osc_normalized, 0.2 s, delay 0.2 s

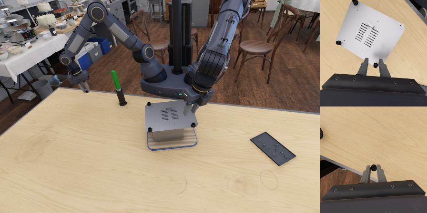R 296 -539 67, 0 12 -99, 46 -88 -11, 18. L 507 150 188, -1 -27 -96, -68 71 -19, 30. Camera 1000 199 657, -71 -25 -66, -26 96 -8

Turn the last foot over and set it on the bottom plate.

[0.036, 0.157, 0.231, 0.101, 0.011, -0.033, 0.78, -0.100, -0.104, 0.115, -0.339, 0.135, 0.180, 0.46]
